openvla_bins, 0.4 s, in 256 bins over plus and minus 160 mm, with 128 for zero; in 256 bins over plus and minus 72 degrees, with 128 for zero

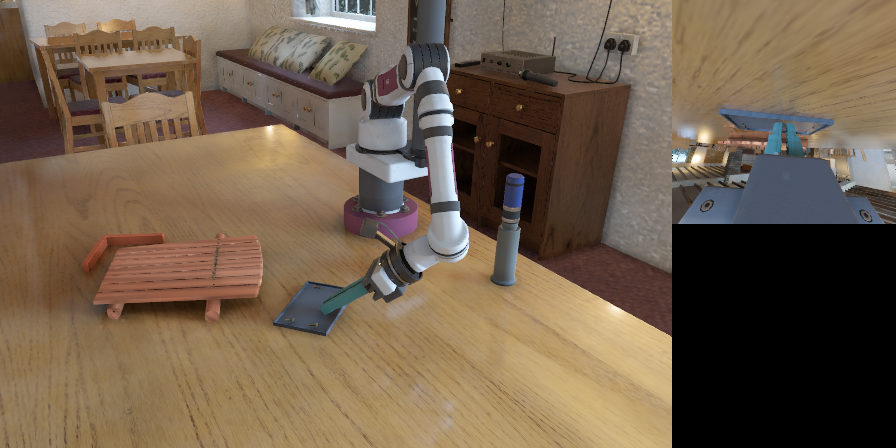R -11 138 992, -74 48 47, -30 39 -87, 6. Camera 550, -1 -91 -41

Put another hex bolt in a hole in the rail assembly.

101 91 140 116 143 119 0
